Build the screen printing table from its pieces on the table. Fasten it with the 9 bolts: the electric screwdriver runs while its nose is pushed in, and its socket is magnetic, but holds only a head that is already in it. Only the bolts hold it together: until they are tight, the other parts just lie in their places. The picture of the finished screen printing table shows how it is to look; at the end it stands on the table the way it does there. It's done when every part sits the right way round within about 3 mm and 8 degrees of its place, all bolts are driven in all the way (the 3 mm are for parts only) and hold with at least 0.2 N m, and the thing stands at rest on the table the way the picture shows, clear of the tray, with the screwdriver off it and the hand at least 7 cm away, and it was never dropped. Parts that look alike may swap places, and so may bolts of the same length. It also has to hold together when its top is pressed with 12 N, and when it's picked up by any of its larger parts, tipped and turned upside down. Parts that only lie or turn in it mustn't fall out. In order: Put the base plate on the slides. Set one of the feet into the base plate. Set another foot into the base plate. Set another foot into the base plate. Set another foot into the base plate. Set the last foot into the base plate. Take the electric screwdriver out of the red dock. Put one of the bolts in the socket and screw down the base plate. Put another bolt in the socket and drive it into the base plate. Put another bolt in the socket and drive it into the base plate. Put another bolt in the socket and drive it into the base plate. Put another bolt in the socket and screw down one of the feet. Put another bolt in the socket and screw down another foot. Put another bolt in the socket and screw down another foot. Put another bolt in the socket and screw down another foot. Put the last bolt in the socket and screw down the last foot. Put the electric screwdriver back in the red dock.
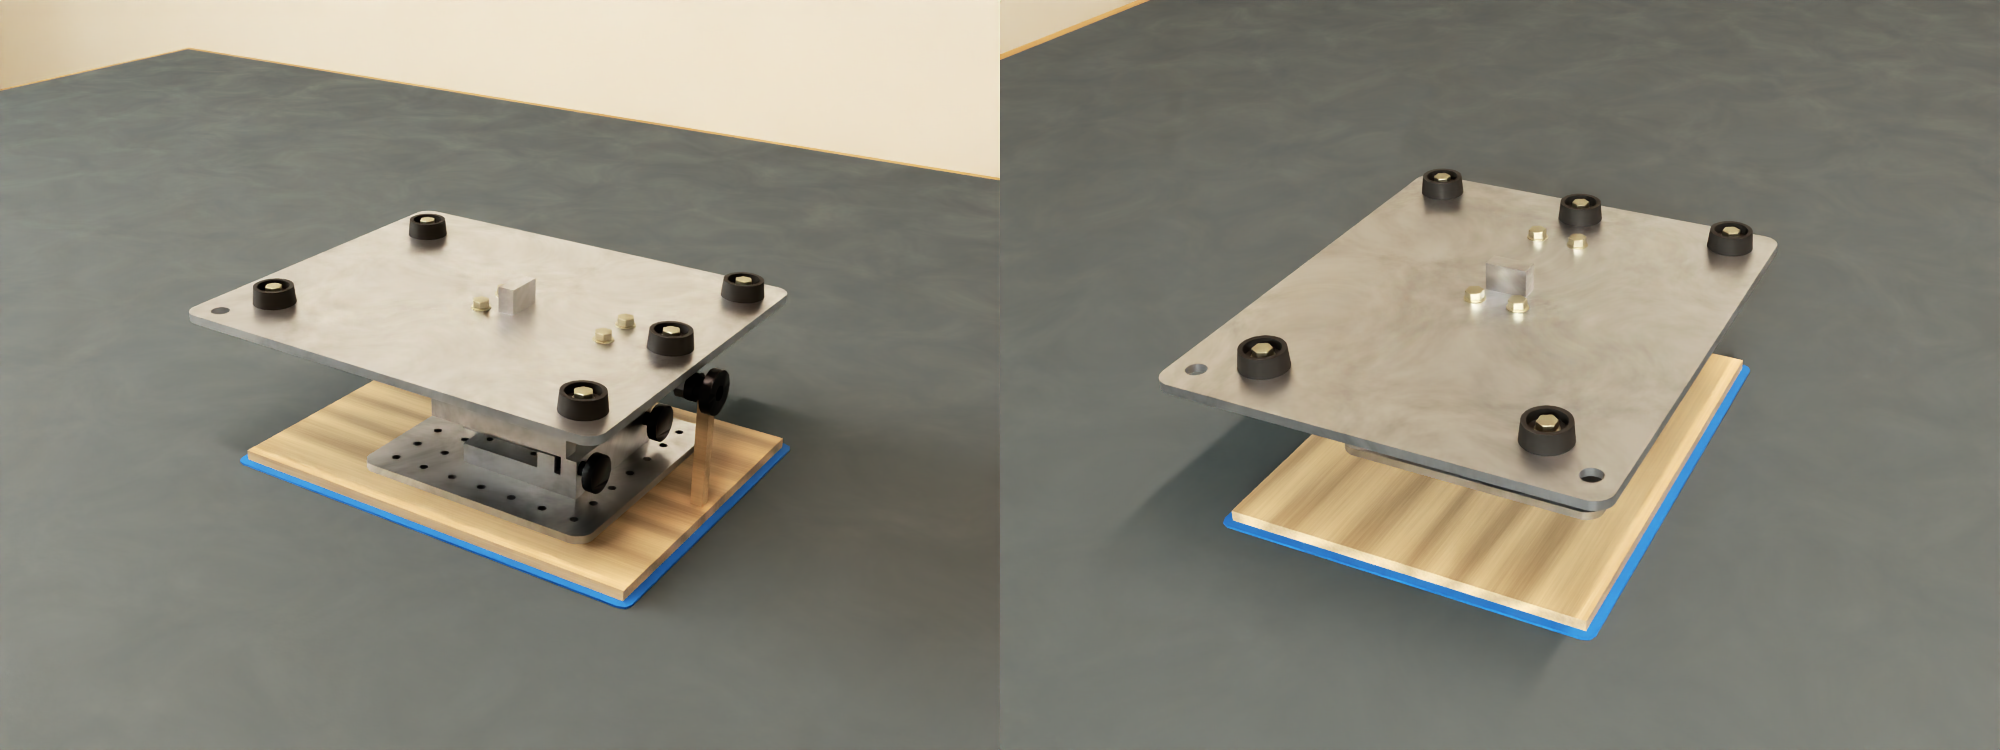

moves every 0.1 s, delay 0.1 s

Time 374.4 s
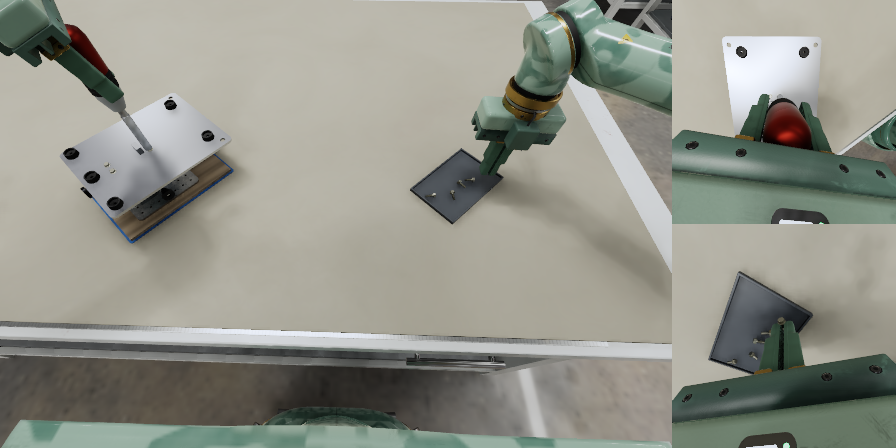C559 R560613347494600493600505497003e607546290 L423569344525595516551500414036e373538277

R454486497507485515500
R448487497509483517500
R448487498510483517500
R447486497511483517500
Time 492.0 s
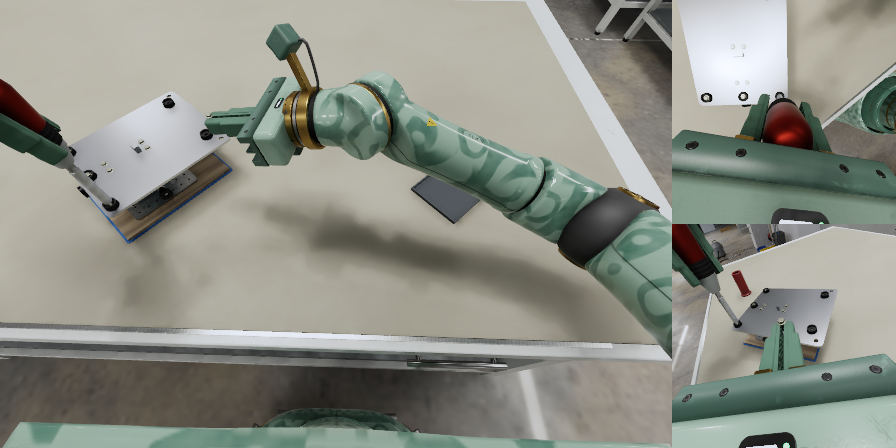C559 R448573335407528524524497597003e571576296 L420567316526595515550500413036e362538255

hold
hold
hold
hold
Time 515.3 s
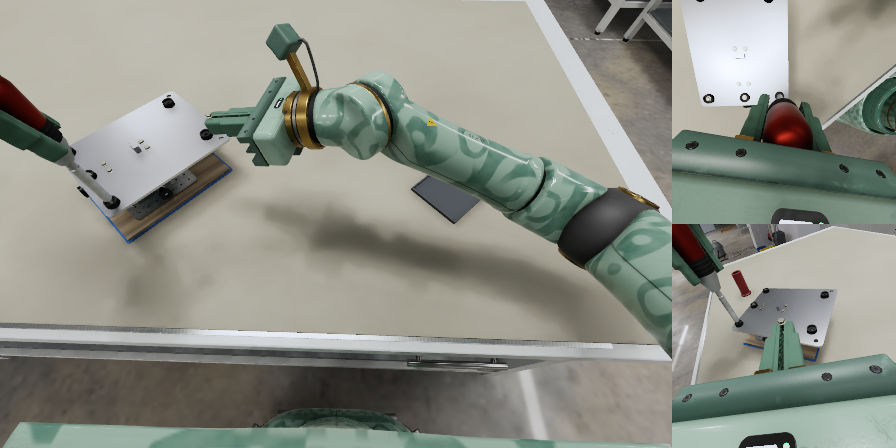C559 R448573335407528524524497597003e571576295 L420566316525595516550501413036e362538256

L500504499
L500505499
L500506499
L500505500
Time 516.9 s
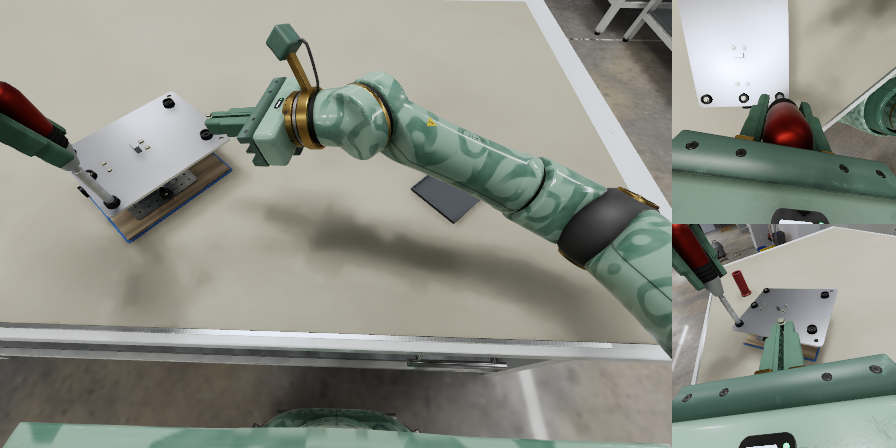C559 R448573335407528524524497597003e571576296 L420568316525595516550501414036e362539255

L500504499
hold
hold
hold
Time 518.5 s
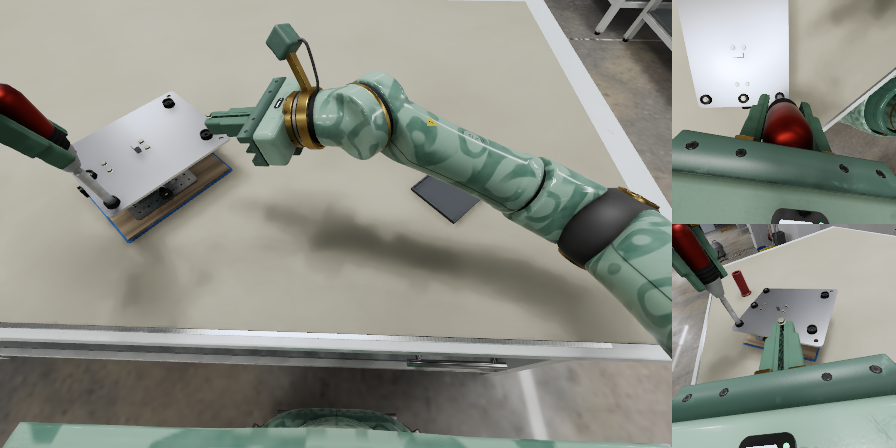C559 R448573335407528524524497597003e571576296 L420569316525595516550501414036e362539255

hold
hold
hold
hold
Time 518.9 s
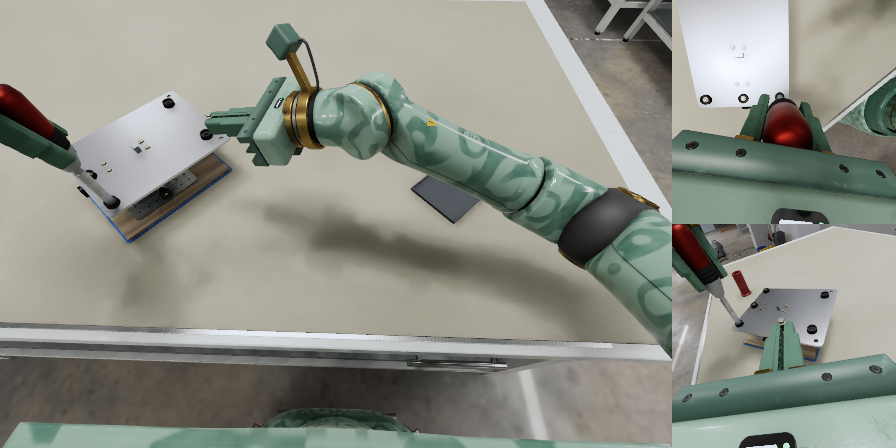C559 R448573335407528524524497597003e571576296 L420569316525595516550501414036e362539255

hold
hold
hold
L500501499
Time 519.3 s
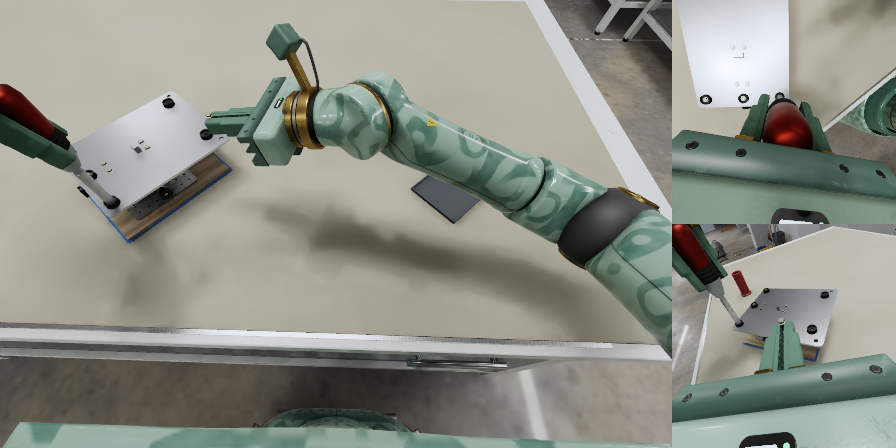C559 R448573335407528524524497597003e571576296 L420569316525595516550501414036e362539255

L500499499
L501496500
L501496500
L500496499
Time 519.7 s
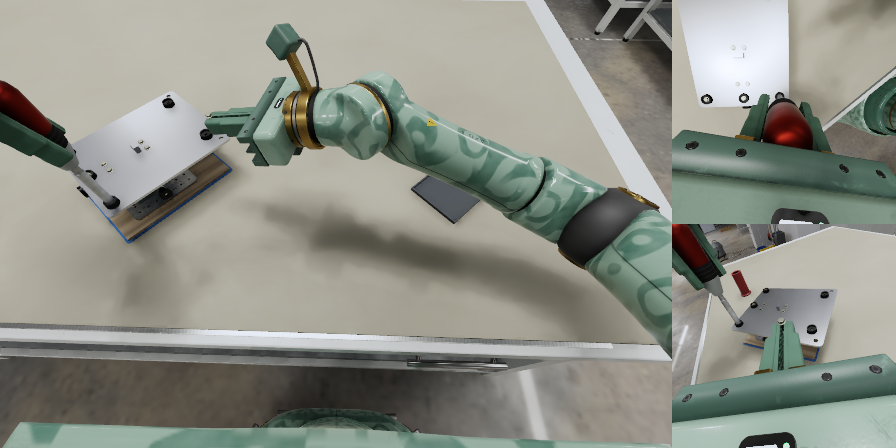C559 R448573335407528524524497597003e571576295 L420568316525596516550501413036e362539255

hold
hold
hold
Le501505502
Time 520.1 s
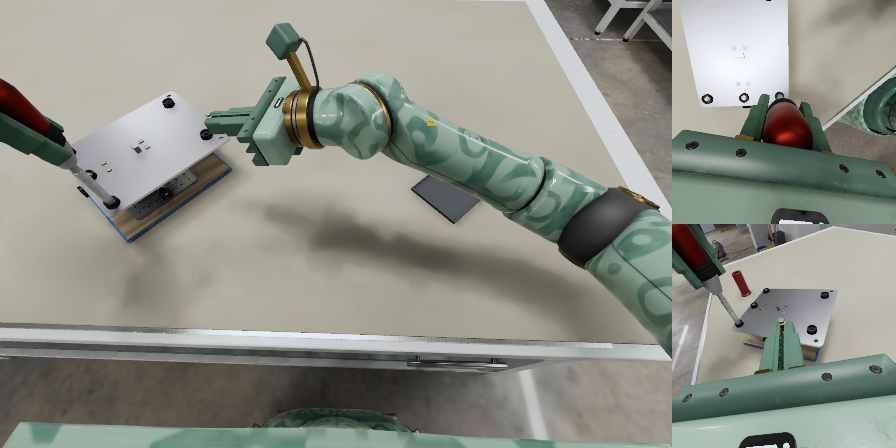C559 R448573335407528524524497597003e571576296 L420567316525595516550501413036e362539255

hold
hold
hold
hold
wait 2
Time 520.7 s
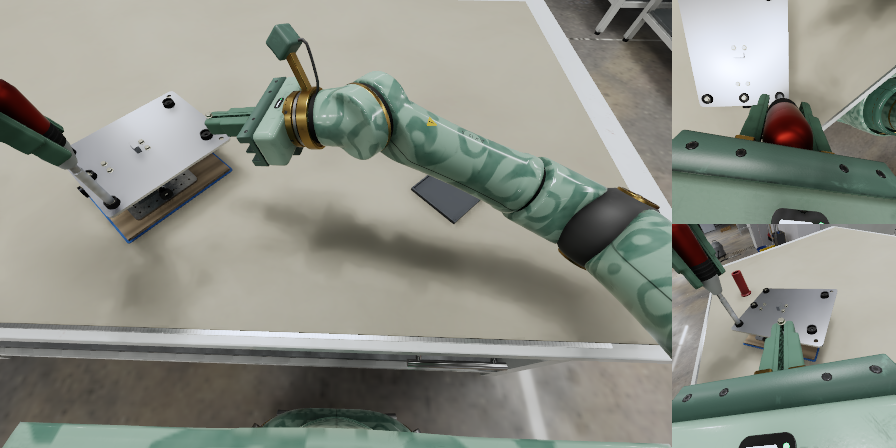C559 R448573335407528524524497597003e571576295 L420568316525595516550501413036e362540256

hold
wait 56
L501496500
L501492500
L504484502
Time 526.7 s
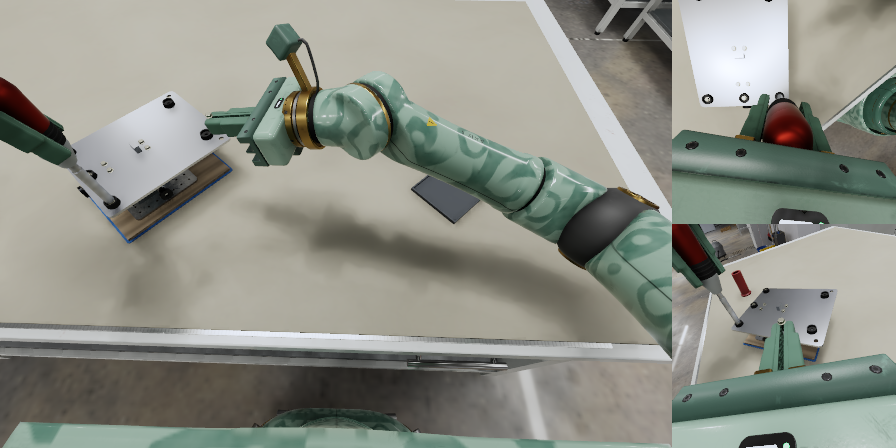C559 R448573335407528524524497597003e571576296 L420567316526595516550501413036e362540256

L510476505
L521472510
L532473515
L539474518501500500500
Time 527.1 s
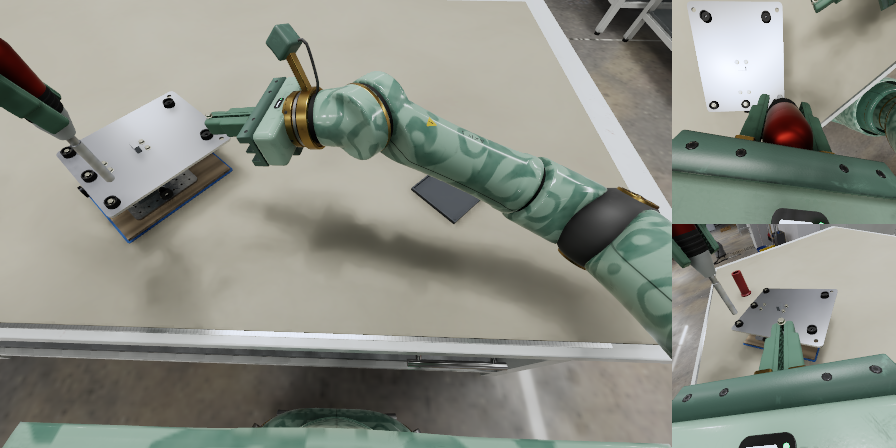C559 R448573335407528524524497597003e571576296 L426557320526595516550501414036e366539265

L541475519
L540474519
L539473521
L537474521502500499500
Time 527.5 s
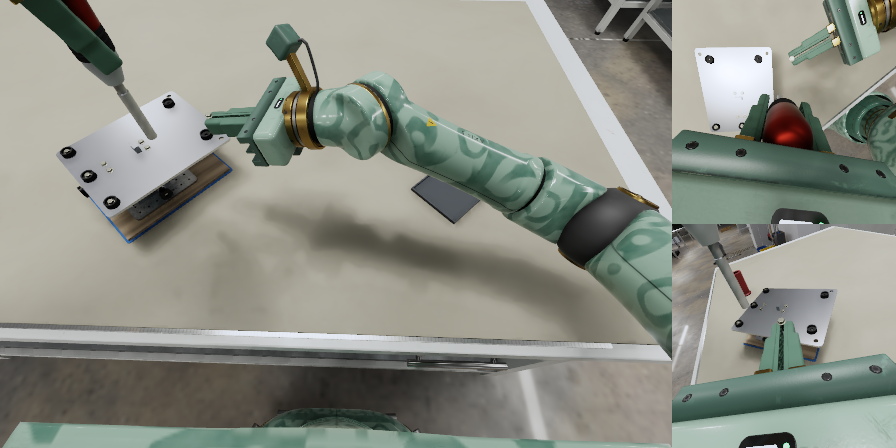C559 R448573335407528524524497597003e571576295 L444546328525595516550501413036e378532283

L534477518
L526484513
L516494507
L507500503
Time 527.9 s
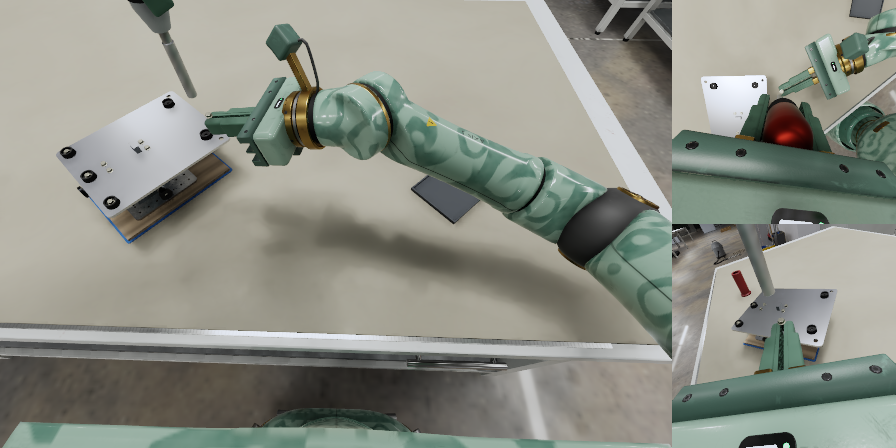C559 R448573335407528524524497597003e571576295 L457538336526595517550502413036e390525294

L502501500
hold
hold
hold
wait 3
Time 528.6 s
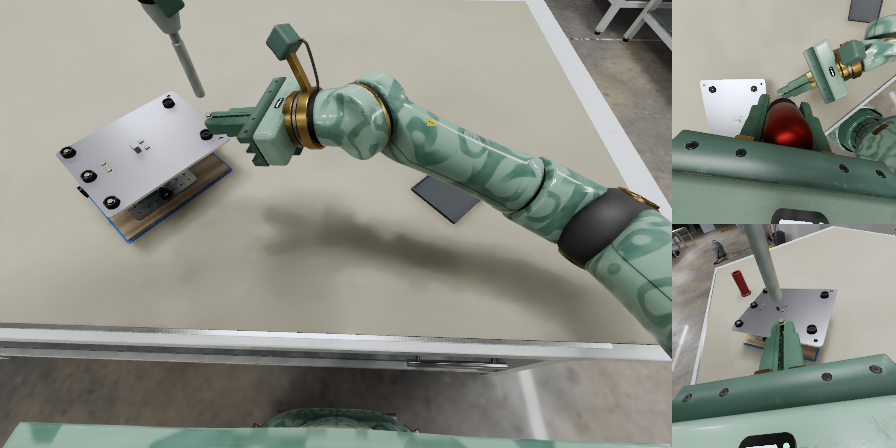C559 R448573335407528524524497597003e571576295 L458539336526595517550502414036e391525295

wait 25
L500501499
L500509498
L500514497
L500511497
L500506498
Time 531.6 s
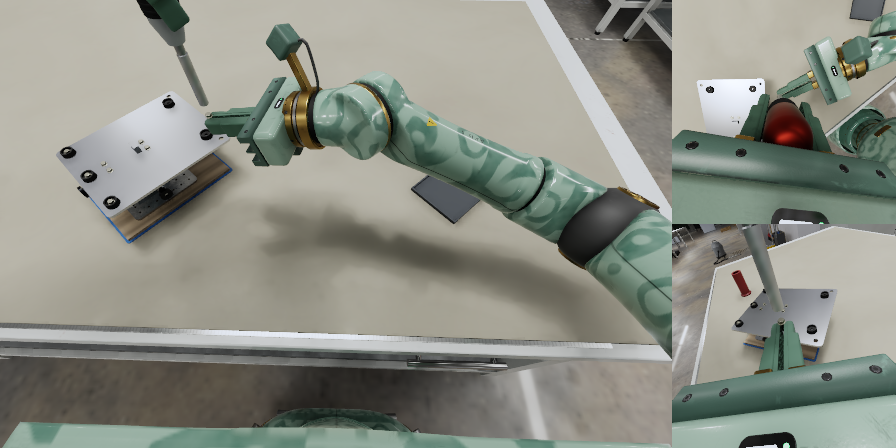C559 R448573335407528524524497597003e571576295 L458543336526595518550502414036e391528295

L499504499
L499502499
R500499499 L500500499
L501499498
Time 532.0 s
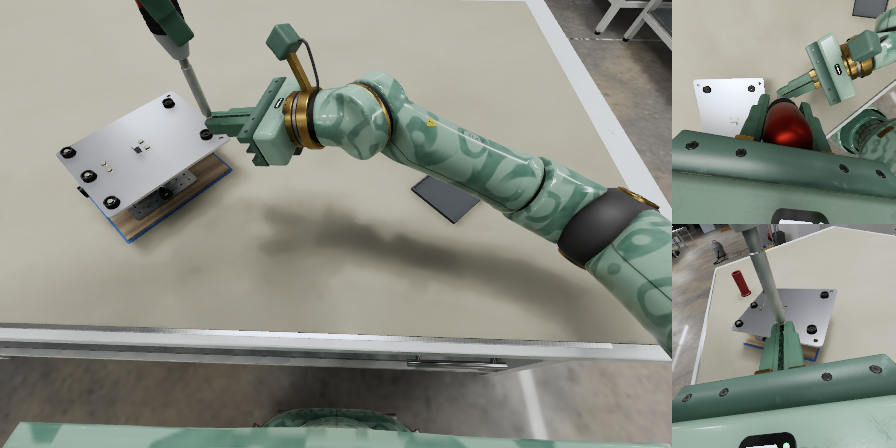C559 R448573335407528524524497597003e571576295 L457546336526595517550502413036e390530295

L502499499
L501499500
L500499500
L499499499500497500500
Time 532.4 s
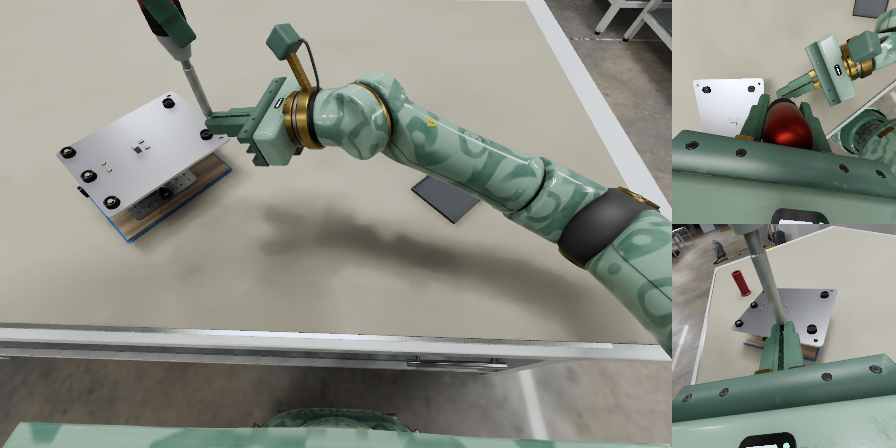C559 R449573335407528524524497597003e571576295 L458546336526595517550502414036e390530295

L499499499500489500500
L499499500501483500500
L500498500500482500500
L500498500500482500500
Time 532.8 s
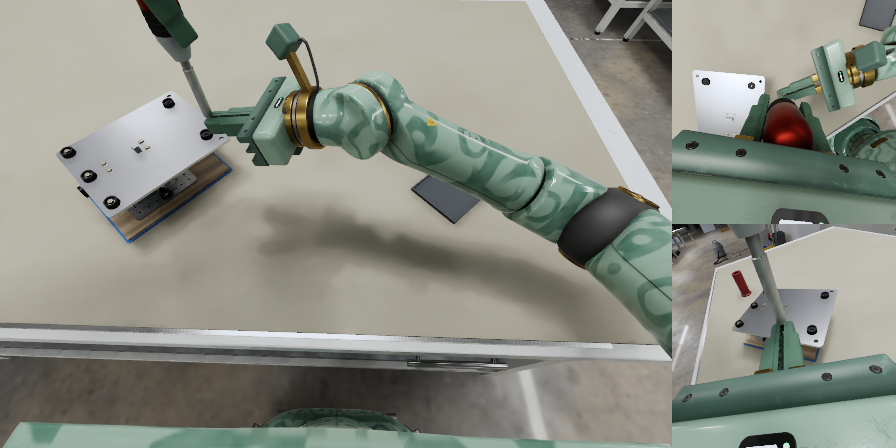C559 R448573335407528524524497597003e571576296 L458546336523595521562502422036e389528294

L500498500500481500500
L499497500501481500500
L499497500501482500500
L499498500500482500500
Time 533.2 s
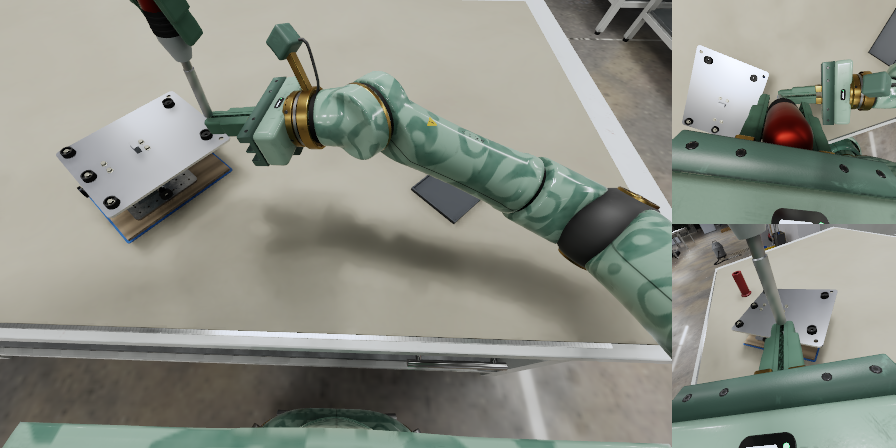C559 R448573335407528524524497597003e571576295 L457546337516595527582502442036e389524293

L499498500500481500500
L499497499501481500500
L499497499501482500500
L499497499500482500500
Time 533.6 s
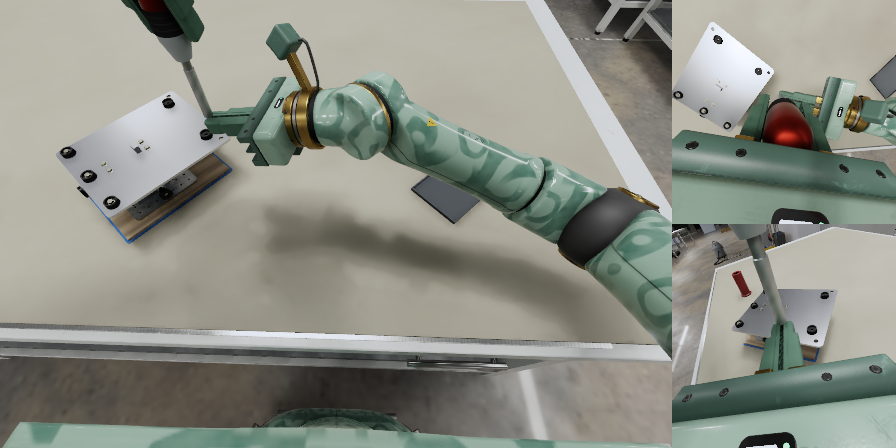C559 R448573335407528524524497597002e571576295 L457546338508595530594502467036e390519293

L499498500500481500500
L499498499501481500500
L499497499501482500500
L499497499500486500500
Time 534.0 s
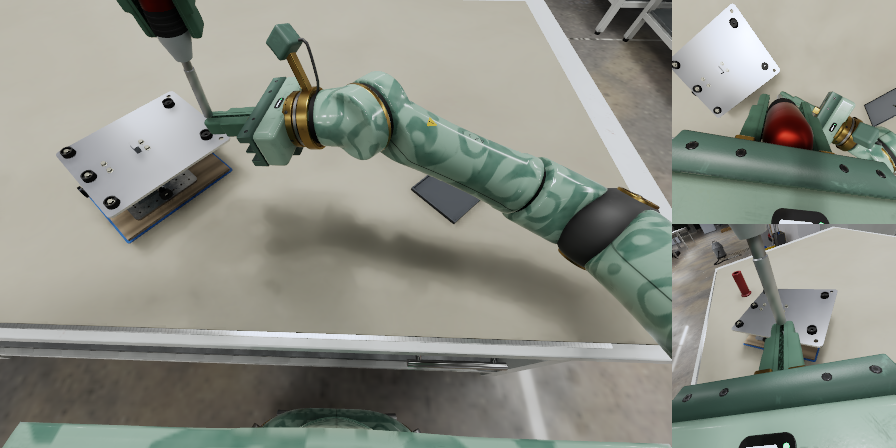C559 R448573335407528524524497597003e571576295 L456547338500595531600502495036e392513292

L500498499500496500500
L500499499500505501500
L500499499500508500500
L500498499500507500500
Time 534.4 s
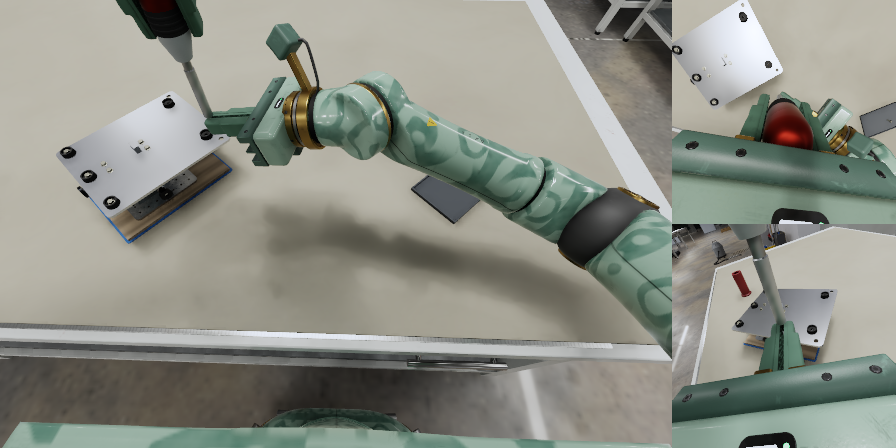C559 R448573335407528524524497597003e571576295 L456547338497595531600502504036e393511292

hold
hold
hold
L500498499
hold
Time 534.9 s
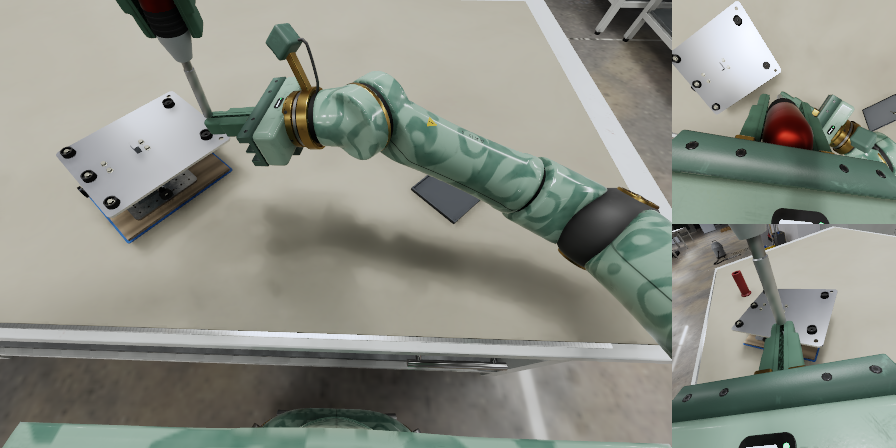C559 R448573335407528524524497597003e571576295 L456547338499595531600502497036e392512292

hold
Le500463482
hold
hold
hold
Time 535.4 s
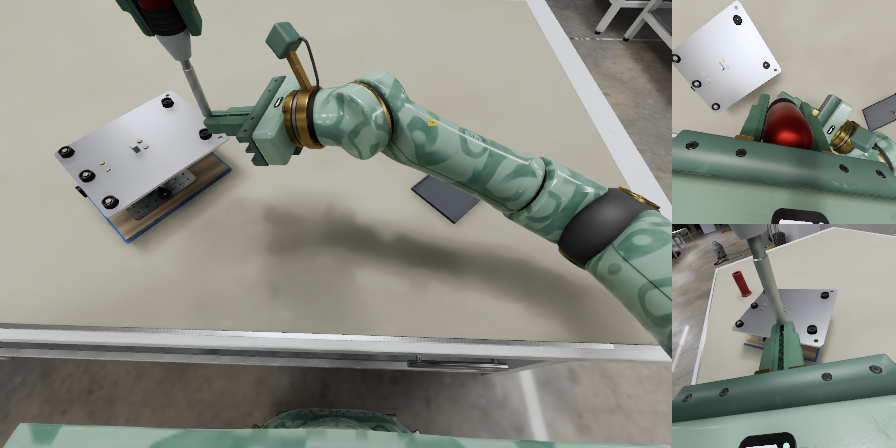C559 R448572334407528524524497597003e571576296 L456546338499595531600502497036e392503288

hold
hold
hold
hold
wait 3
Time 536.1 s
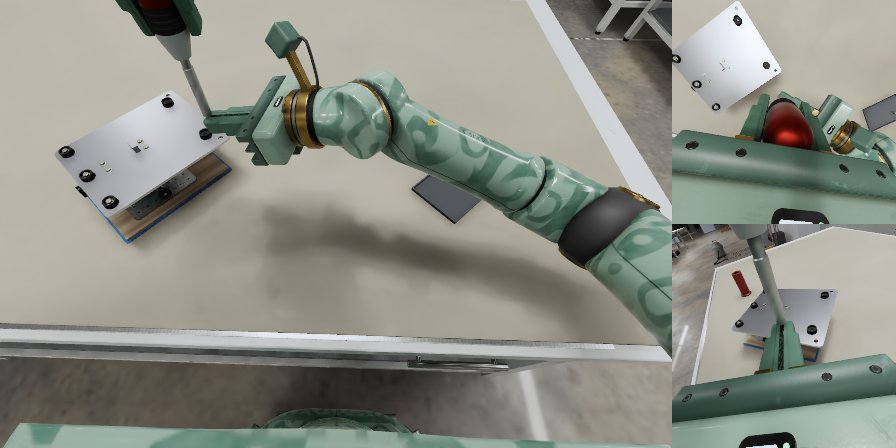C559 R448572334407528524524497597003e571576295 L456546338499595531600502497036e392503288

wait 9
R500500499500500500515
R500500499500500500513
hold
hold
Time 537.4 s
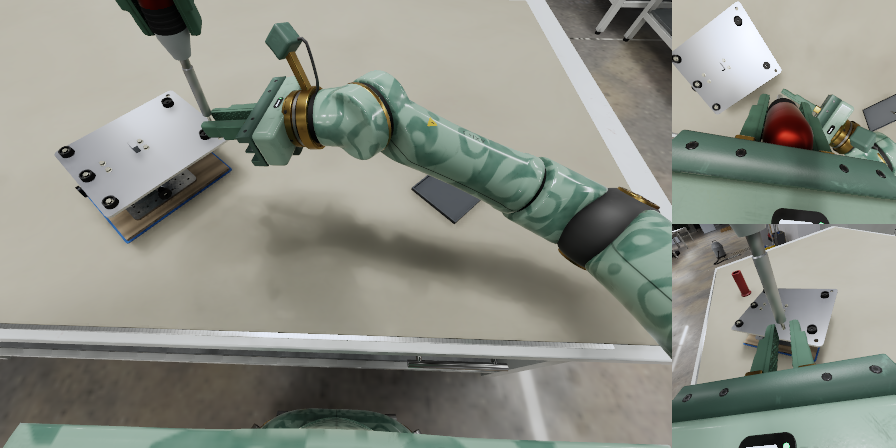C559 R448573334407528524524497597016e571576295 L456546338499595531600502497036e392503288

hold
R501499500 L500498499
R502498499 L500496499500501500500
R509496497 L499491500500504500500
R517495494499501500495 L498488501499508500500
R528499494490503499500 L495497506498519501500
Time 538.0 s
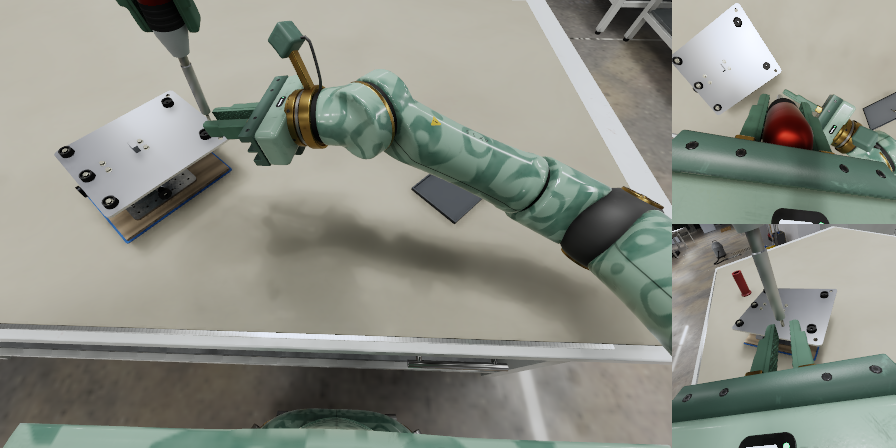C559 R450572334407528524524497597016e573575295 L456544338500595531600502495036e392502287

R536504496480506498500 L492510511497529501500
R537508500473509497500 L489518514497534500500
R536511501469511496500e521491495 L488519514498536500500
R534513502468513495500 L489519513499536499500
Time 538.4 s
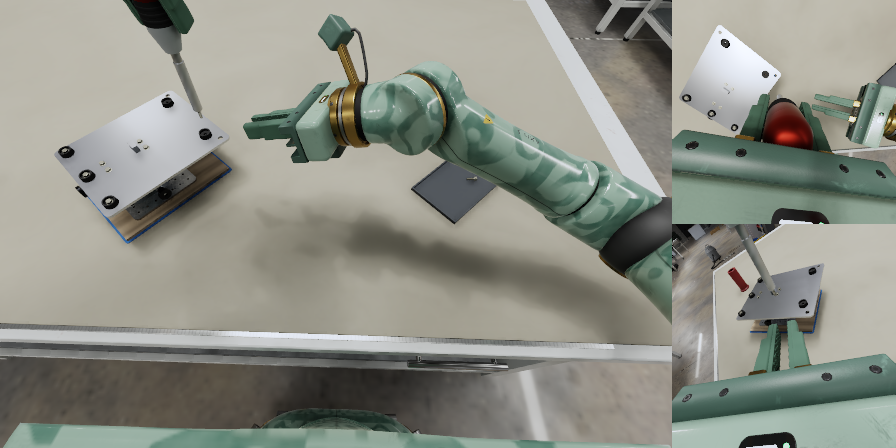C559 R464573334410536524533520592011e583575292 L453548342510596525590502457036e389511289

R534513504468515495500 L491519513500536498500
R535513504469517495500 L490519513501534498500
R535513504470518494500 L491517511502531498500
R535513503471519494500 L494512507503522498500
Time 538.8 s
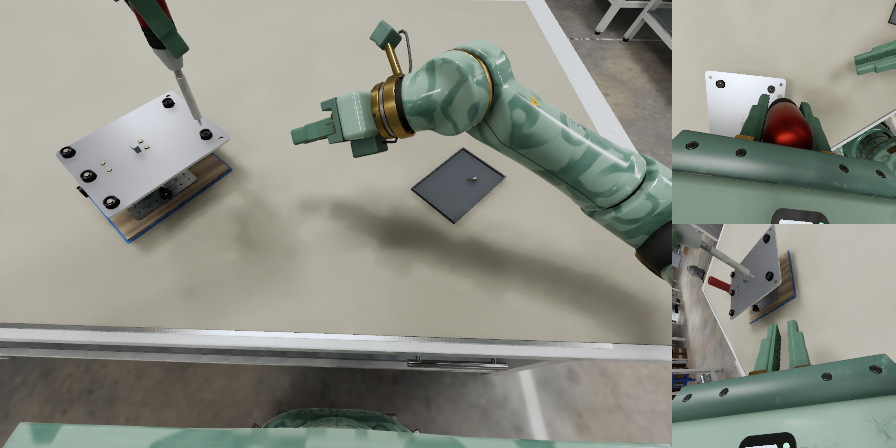C559 R479581338418553521553556564011e591572290 L448557347523596515556500417036e386524291

R535513502472520494500 L497507504502513499500
R535513501473522494500 L499502501501506499500
R536512502474523493500
R536511502476524493500 L500499499
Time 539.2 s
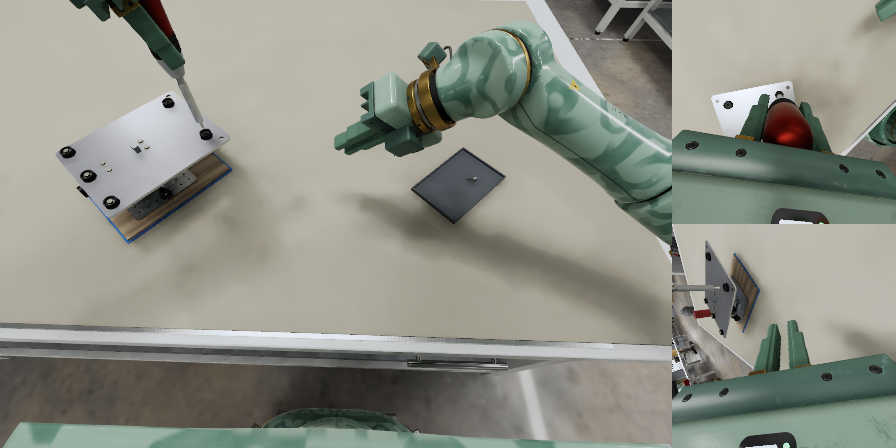C559 R496589341430568519571568517011e597569289 L446561350528595511535501406036e386530291

R535511502477525493500
R535511503478525492500
R535511504479526491500
R535511504480528491500
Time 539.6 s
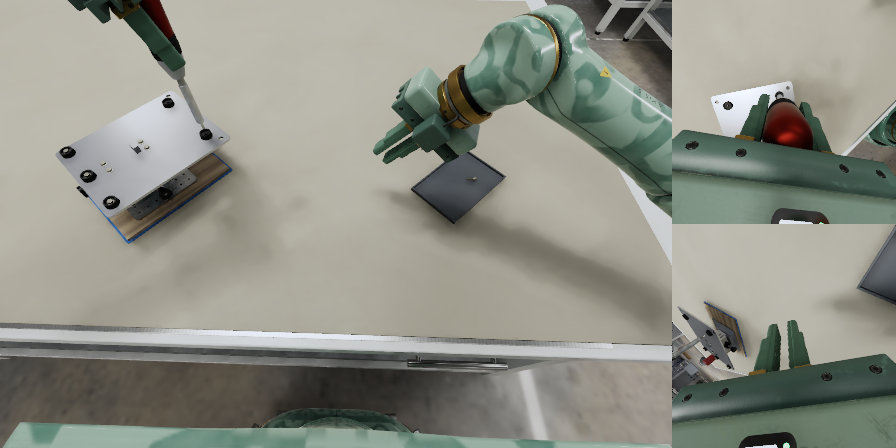C559 R513596343444581516575558467011e601565287 L446562350529595512535501406036e385530291

R535511503481528491500
R535511503483529491500
R535511502485530490500
R535511501486530489500
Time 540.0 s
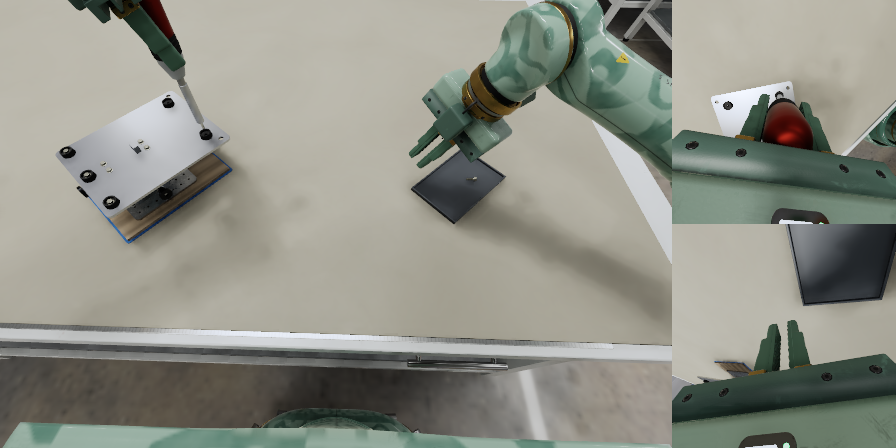C559 R531602344461592512556533424011e604562287 L446562350529595512535501406036e385530291

R536510502488530489500
R536510502490530489500
R534510500491528490500
R527507500494522492500 L500498499
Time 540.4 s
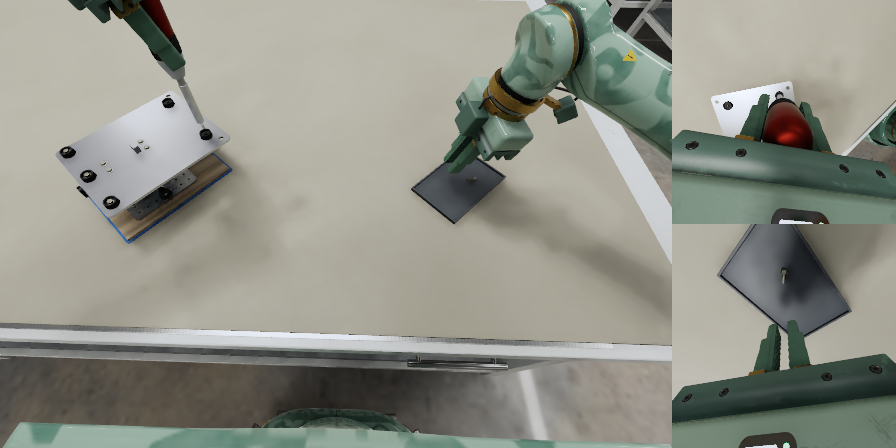C559 R549608344481598507518511402011e606559286 L446562350529595512535501406036e385530291

R518505501496516493500
R509502500498508496500
hold
R500500499500500500500
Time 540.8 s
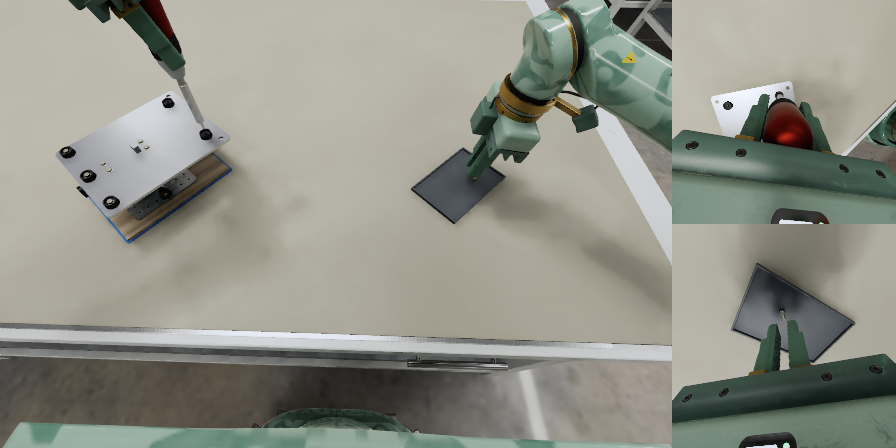C559 R559610344492600504494503400011e607558286 L446561350529595512535501406036e385530291

hold
hold
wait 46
R500501499 L500500499
R500507499 L499504499
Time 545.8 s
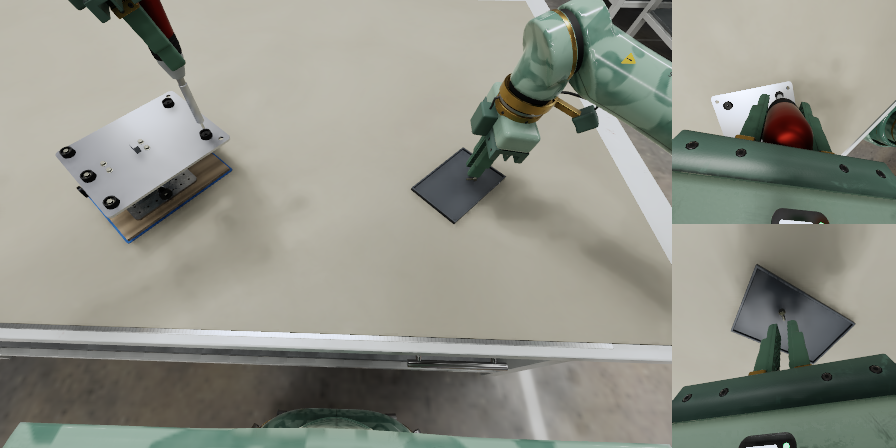C559 R558611344492600504494503400011e607558286 L446561350529595512535501406036e385530291

R499511499 L499506498
R499512499 L499506498
R499509499 L500504499
R500506499 L500503499
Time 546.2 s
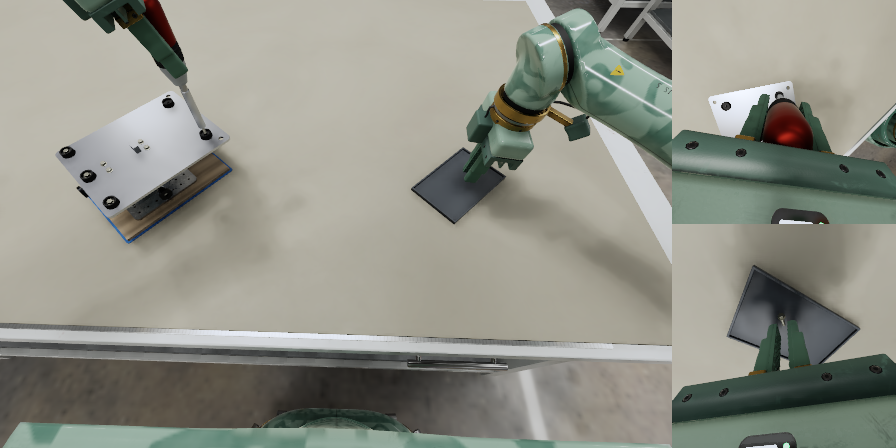C559 R558615344492600504494503400011e607560286 L446564349529595512535501406036e385531290

R500503499 L500501499
hold
R500499499500500500489
hold
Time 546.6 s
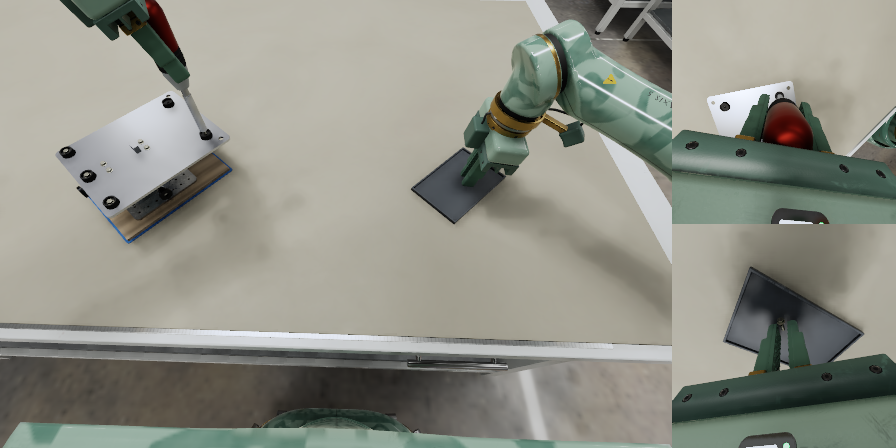C559 R558617343492600504494503400011e606561285 L446566349529595512535501406036e385532290

hold
hold
hold
hold
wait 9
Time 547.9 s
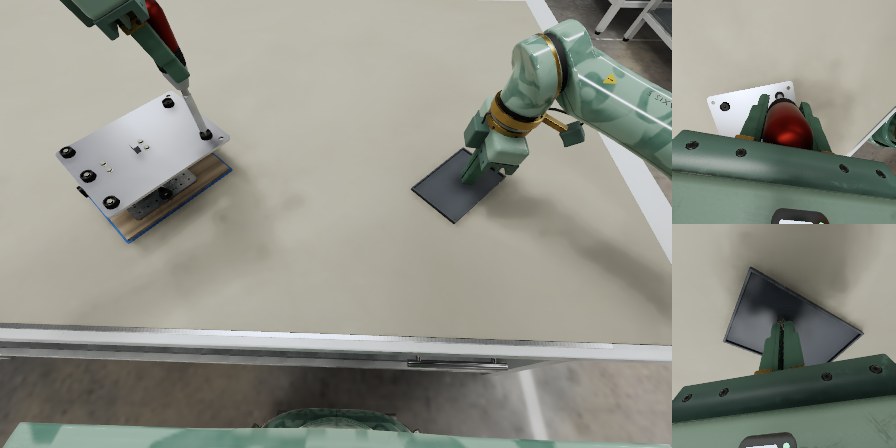C559 R558617343492600504494503400003e606561285 L446566349529595512535501406036e385532290

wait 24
R500494500 L500501499
R500488500 L500503499
R496485499501496501500 L500504499
R490486498502491503500 L500505499
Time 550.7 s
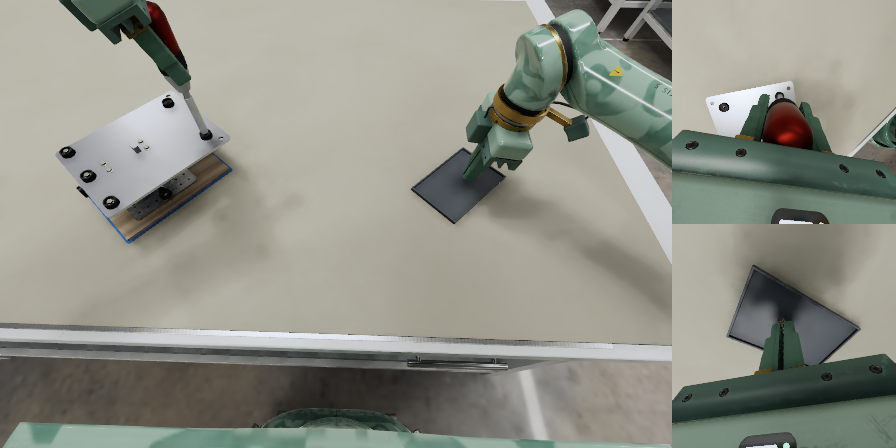C559 R558614344491600504495503400003e606560286 L446567349529595512535501406036e385532290

R485489498503487505500 L500506499
R481492499504484506500 L500506500
R479493500505484506500
R479494499505484506500 L500504499
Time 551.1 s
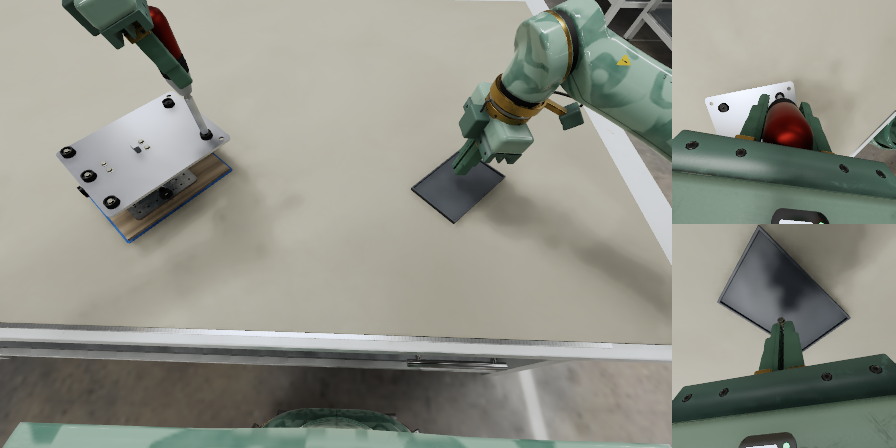C559 R550609344483598506515509402003e606559287 L446568350529595512535501406036e384533290

R480494499506484506500 L500504499
R480494499506484506500
R480494499506484506500
R479494499507484506500
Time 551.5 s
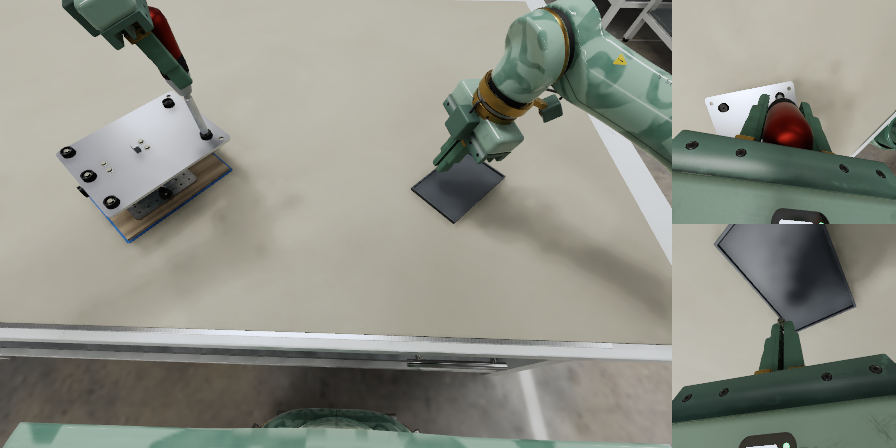C559 R540607344473596509537519409003e605560287 L446568350529595512535501406036e384533290

R480494499507484506500
R480494499507484505500 L500505499
R480494499508485505500
R479493499509485505500
